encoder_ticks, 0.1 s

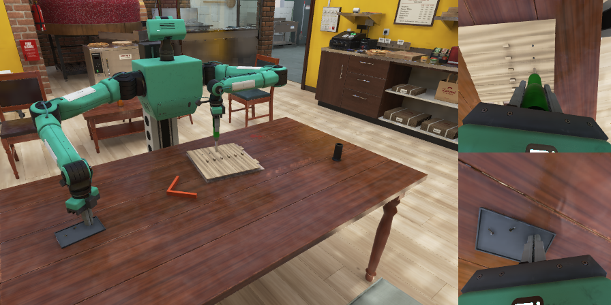R joints 77 70 -93 77 -91 74 -29, 580 -592 15, 0 0 -100, -60 80 0, 2. L joints 94 36 -93 135 92 -87 -16, 368 102 161, 0 0 -100, -91 42 0, 37. Torso joints 563. Base. Camera 1598 -678 747, -73 51 -45, 57 82 1
2922,2843,993,2926,1012,2891,1717,2,3122,2461,989,3588,3097,1057,1868,37,563,0,0,2048

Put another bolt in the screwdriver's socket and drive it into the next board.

2920,2842,993,2924,1013,2888,1716,0,3118,2461,985,3588,3091,1059,1866,0,562,0,0,2048
